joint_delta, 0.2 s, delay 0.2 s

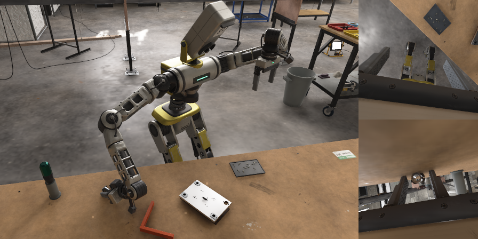R joints 49 80 -87 77 74 -107 -17, 168 -595 15, -80 -24 -55, 29 -96 0, 43. L joints 116 26 -75 89 -65 115 -108, 392 98 399, 1 0 -100, 0 -100 0, 110. Torso joints 357. Base. Camera 944 -883 925, -62 55 -57, 65 76 2

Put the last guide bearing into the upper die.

R508520508528500487503501 B500500500
